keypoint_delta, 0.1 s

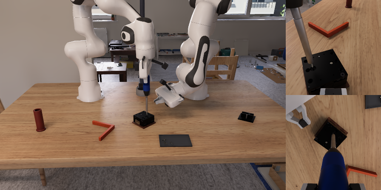R 15 369 1102, 4 100 3, -14 3 -99, 35. L 74 526 1175, -89 31 -33, -35 0 94, 0. Camera 631, 0 38 92, 100 0 0

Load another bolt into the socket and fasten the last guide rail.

R500504500494502465504499533 L498498503502503497503503498
